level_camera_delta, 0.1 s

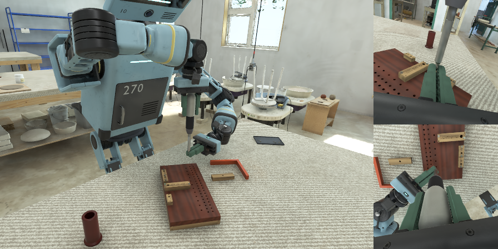R 22 255 769, 0 100 0, -93 0 -36, 35. L 28 425 776, -70 9 -71, -71 0 70, 3. Base. Camera 1303, 1 37 93, 100 -4 0

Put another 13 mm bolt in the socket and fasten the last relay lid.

R498501501500500500466 L500498500500500500503
